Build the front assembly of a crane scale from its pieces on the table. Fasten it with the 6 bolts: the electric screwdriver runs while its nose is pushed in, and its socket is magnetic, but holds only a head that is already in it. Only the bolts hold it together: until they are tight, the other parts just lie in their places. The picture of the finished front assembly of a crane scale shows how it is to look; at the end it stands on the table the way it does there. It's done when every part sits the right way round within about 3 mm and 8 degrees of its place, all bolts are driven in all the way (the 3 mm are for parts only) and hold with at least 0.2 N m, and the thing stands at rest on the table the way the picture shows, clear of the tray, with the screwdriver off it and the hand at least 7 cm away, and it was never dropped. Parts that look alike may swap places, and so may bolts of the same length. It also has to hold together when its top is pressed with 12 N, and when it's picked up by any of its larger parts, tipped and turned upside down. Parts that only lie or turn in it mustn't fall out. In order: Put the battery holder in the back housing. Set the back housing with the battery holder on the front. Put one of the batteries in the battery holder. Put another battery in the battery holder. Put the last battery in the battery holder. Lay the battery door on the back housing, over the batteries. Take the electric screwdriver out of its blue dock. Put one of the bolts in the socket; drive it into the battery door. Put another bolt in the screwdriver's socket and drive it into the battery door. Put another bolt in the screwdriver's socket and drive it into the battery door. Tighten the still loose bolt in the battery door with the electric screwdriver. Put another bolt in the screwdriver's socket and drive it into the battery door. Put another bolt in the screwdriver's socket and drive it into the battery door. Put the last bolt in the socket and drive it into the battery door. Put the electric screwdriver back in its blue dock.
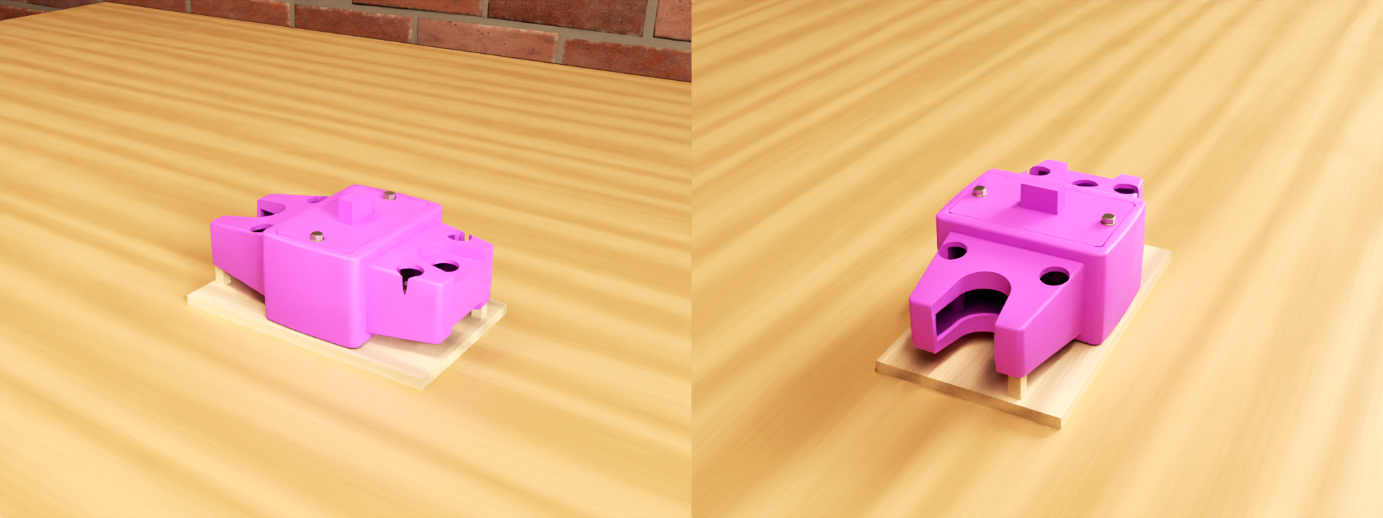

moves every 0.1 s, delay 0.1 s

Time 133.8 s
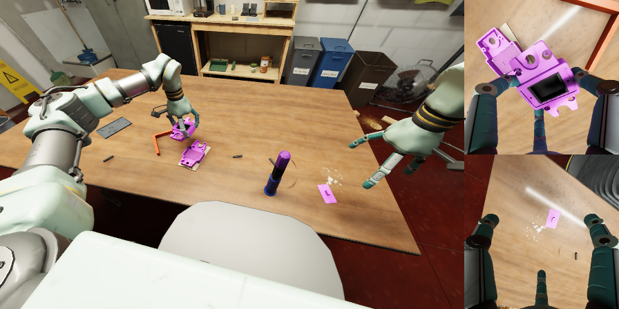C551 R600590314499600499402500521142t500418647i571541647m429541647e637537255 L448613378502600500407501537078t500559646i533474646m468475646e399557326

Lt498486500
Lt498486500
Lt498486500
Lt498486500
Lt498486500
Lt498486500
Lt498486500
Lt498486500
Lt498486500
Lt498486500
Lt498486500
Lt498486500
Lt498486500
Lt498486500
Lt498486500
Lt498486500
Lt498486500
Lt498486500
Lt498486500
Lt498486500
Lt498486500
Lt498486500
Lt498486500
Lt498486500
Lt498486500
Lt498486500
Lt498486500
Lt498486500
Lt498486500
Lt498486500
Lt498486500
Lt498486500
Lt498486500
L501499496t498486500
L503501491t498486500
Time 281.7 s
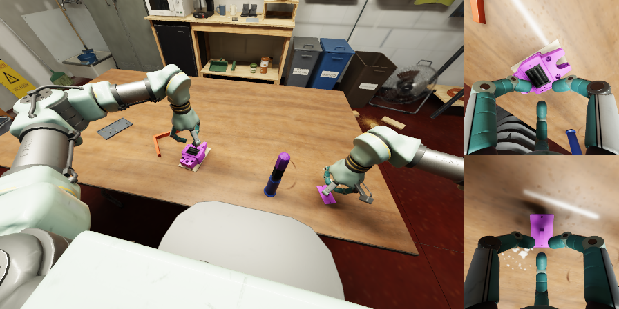C551 R589633315500600500409500541024t500480633i517510633m483510632e636559265 L458614358500600500536500593036t500526633i522487633m477487633e397556322

R500515499
R499510499
R499506499
R500502499
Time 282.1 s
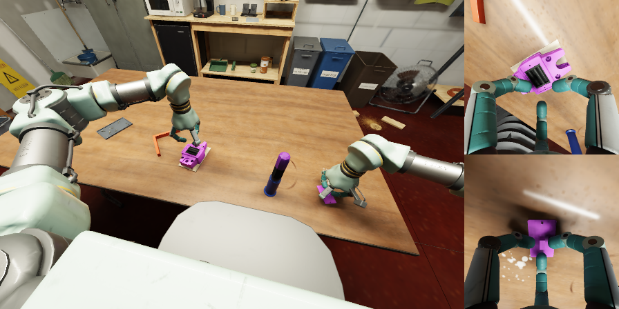C551 R588637316500600500409500542024t500480633i517510633m483510632e634561265 L457613360500600500537500593036t500526633i522487633m477487633e396555324

hold
hold
Rt500503500i498499500m502499500
Rt500505500i496497500m504498500
Rt500505500
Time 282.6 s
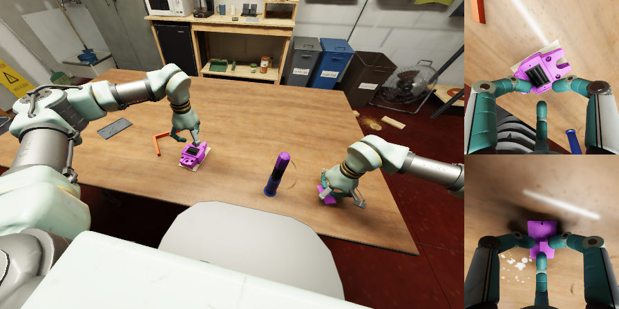C551 R588638316500600500409500542023t500480633i517510633m483510632e633561265 L457613360500600500537500593036t500526633i522487633m477487633e396555324

Rt500504500i496497500m504498500
Rt500504500i495498500m504498500
Rt500499500i499500500m501499500
Rt500502499i496498498m504498498
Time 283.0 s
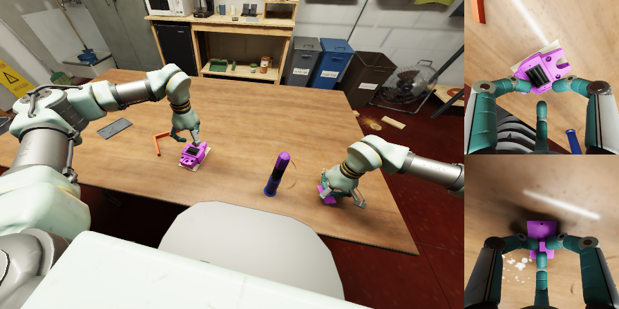C551 R588638316500600500409500542012t500486633i512507633m487507633e634561265 L457613360500600500537500593036t500526633i522487633m477487633e396555324

Rt500503498i496497497m504498497
Rm504498498
Ri497498498
Rm502499499
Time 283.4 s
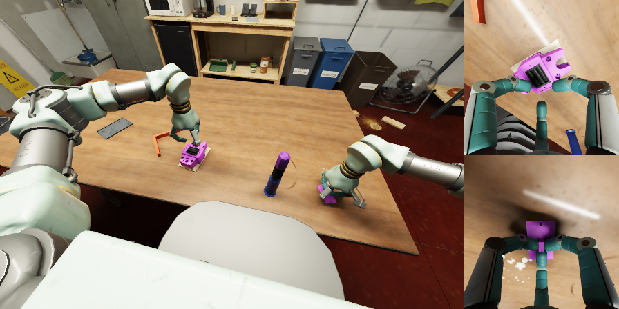C551 R588638316500600500409500542008t500487632i510506632m490506631e633561265 L457613360500600500537500593036t500526633i522487633m477487633e396555324

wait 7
R499495498
R499490498
R499481498
R499476498
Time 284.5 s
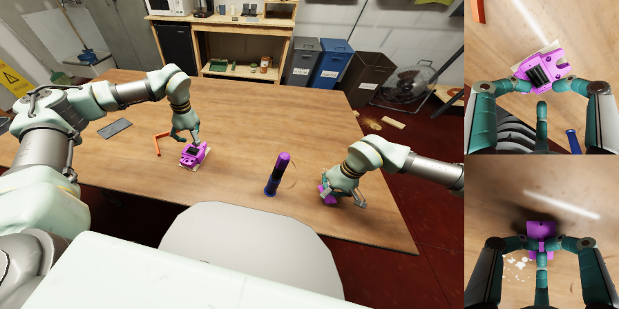C551 R588637315500600500409500542008t500487632i510506632m490506631e634561265 L457613360500600500537500593036t500526633i522487633m477487633e396555324

R499480498
R499490499
Ri497497498
hold
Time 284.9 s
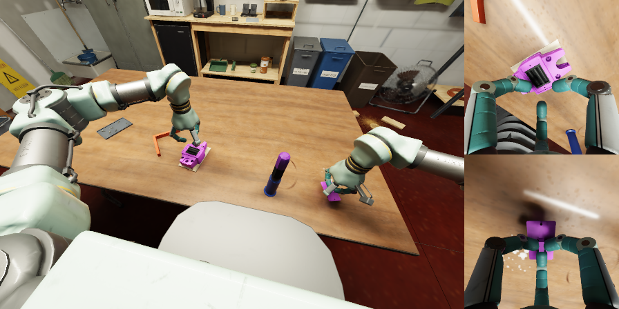C551 R587630315500600500409500542008t500487632i510506632m490506631e634558264 L457613360500600500537500593036t500526633i522487633m477487633e396555324

hold
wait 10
Rm501499500
hold
hold
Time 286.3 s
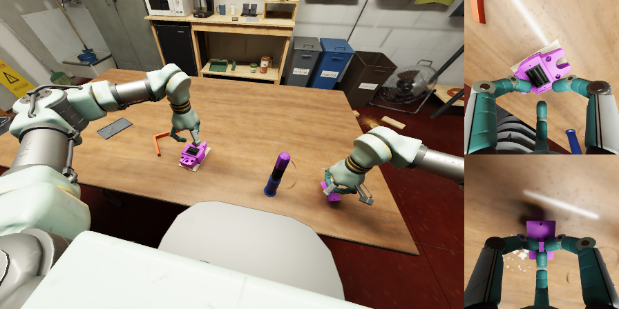C551 R587630315500600500409500542008t500487632i510506632m490506631e634558264 L457613360500600500537500593036t500526633i522487633m477487633e396555324

hold
Rm502499499
hold
hold
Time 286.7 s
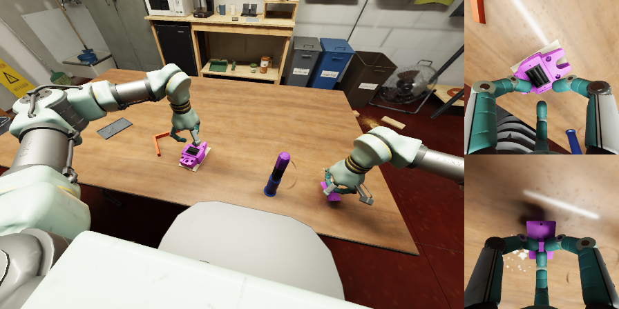C551 R587630315500600500409500542008t500487632i510506632m490506632e634558264 L457613360500600500537500593036t500526633i522487633m477487633e396555324

hold
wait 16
Ri497496497
hold
hold
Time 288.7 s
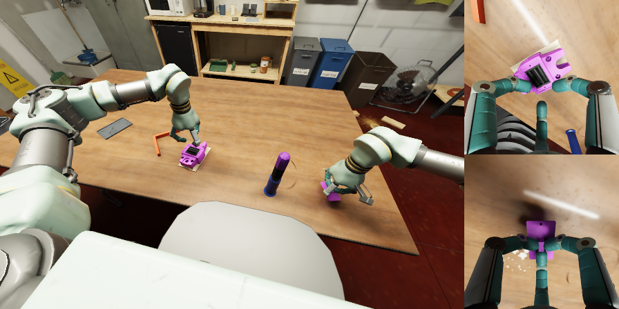C551 R587630315500600500409500542008t500487632i510506632m490506632e634558264 L457613360500600500537500593036t500526633i522487633m477487633e396555324

Rm501500499
hold
hold
hold
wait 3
